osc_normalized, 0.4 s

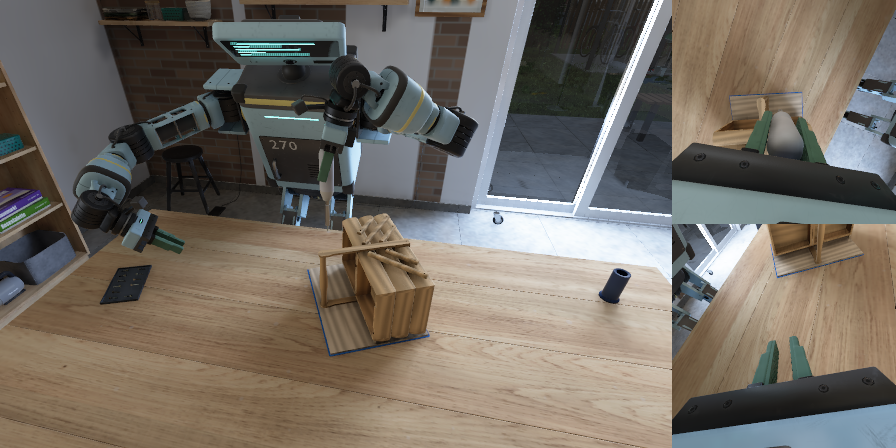R 547 -203 905, -32 71 -63, 91 41 1, 17. L 485 180 1123, 4 -26 -97, -99 -16 0, 34. Base. Camera 1213 364 1468, -82 -18 -54, -21 98 0

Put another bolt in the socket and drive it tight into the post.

[0.002, -0.440, -0.156, -0.420, -0.171, -0.063, 0.77, -0.088, 0.509, -0.016, 0.000, 0.000, 0.000, 0.57, 0.000, 0.000, 0.000]
